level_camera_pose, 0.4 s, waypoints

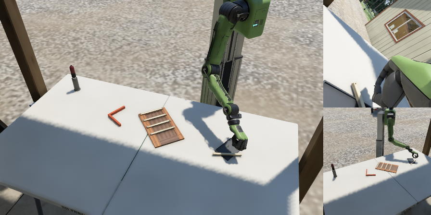R 401 1136 970, -19 90 -39, 50 -25 -83, 0, tips 17 39 106, 19 52 108, 7 43 69, -10 41 61. Base. Camera 1197, -1 65 76, 100 1 0
R600784493481590461550475417000t500500500i500500500m500500500r500500500 B500500500

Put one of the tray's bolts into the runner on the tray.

R603786492470582452569484430000t501503499i500497498m500500501r500500501
